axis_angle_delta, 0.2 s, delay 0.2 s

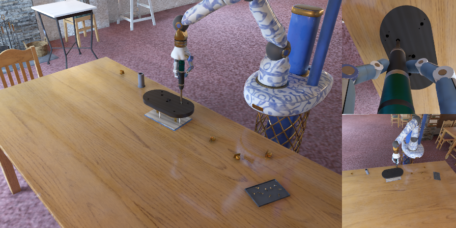R 388 -316 263, 0 1 -100, 72 -70 -1, 21, tips 0 -24 145, 16 9 145, -12 7 146. Base. Camera 1389 662 933, -58 -61 -54, -72 69 0

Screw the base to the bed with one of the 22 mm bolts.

position: 0.0 0.0 -0.9; gripper: 0.7; thumb: 0.2 3.2 -1.9; index: -3.1 -3.0 -3.2; middle: 2.0 -1.3 -1.4
